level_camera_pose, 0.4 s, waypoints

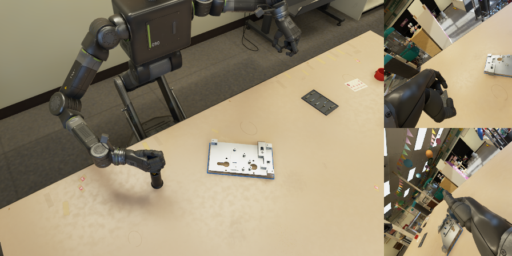R -101 877 637, 84 0 55, 55 0 -84, 0, tips 66 95 79, 23 55 87, 5 52 87, -12 50 85, -31 60 85. L 352 726 984, 0 100 0, -68 0 73, 14, tips 17 -26 106, 17 -68 108, 7 -43 74, -10 -40 66, -22 -39 59. Base. Camera 1057, 0 77 64, 100 0 0
R475719409584500555555500416000t500500500i500500500m500500500r500500500l500500500 L588682496500600500432500573014t500500500i500500500m500500500r500500500l500500500 B500500500

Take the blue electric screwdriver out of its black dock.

R475706409584500554554501416000t498501501i500498497m500497496r500497497l501497499 Lm500500499l500500499
